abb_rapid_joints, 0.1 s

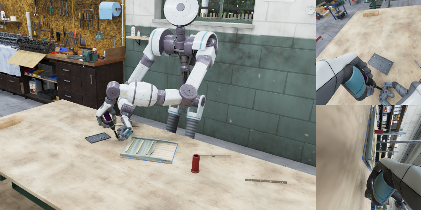R joints 25 33 -39 106 9 -25 -40, 674 -87 781, 83 -13 -55, 22 97 10, 0, tips 25 51 132, 28 66 136, 9 54 84. L joints 73 11 -59 73 62 -83 5, 725 -103 906, -39 14 -91, -60 71 36, 23, tips 21 -30 153, 33 -73 154, 9 -74 154. Torso joints 526. Base. Camera 1916 1054 1608, -78 -53 -33, -56 82 3
T_ROB_R: MoveAbsJ [25.1,32.5,-39.1,105.5,8.7,-25.1,-40.0], vmax, fine, tool0;
T_ROB_R: g_MoveTo 0.0;
T_ROB_R: Set_thumb [24.7,50.8,132.5];
T_ROB_R: Set_index [27.5,66.5,135.7];
T_ROB_R: Set_middle [8.9,54.4,83.6];
T_ROB_L: MoveAbsJ [73.2,11.4,-59.2,72.7,61.7,-83.4,5.4], vmax, fine, tool0;
T_ROB_L: g_MoveTo 23.4;
T_ROB_L: Set_thumb [20.6,-30.0,152.6];
T_ROB_L: Set_index [33.5,-73.2,153.9];
T_ROB_L: Set_middle [8.8,-74.3,154.5];
Set_torso [526.0];
Set_base [0.0,0.0,0.0];

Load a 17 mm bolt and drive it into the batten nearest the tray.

T_ROB_R: MoveAbsJ [25.1,32.6,-39.1,105.6,8.8,-25.3,-40.0], vmax, fine, tool0;
T_ROB_R: Set_thumb [24.9,53.2,131.1];
T_ROB_R: Set_index [28.0,64.9,134.3];
T_ROB_R: Set_middle [8.8,54.4,84.1];
T_ROB_L: MoveAbsJ [73.0,11.0,-57.7,70.0,66.9,-82.7,-5.7], vmax, fine, tool0;
T_ROB_L: g_MoveTo 8.4;
T_ROB_L: Set_thumb [24.0,-65.9,140.7];
T_ROB_L: Set_index [29.8,-54.9,146.9];
T_ROB_L: Set_middle [7.5,-54.3,143.5];
Set_base [0.1,0.1,0.0];
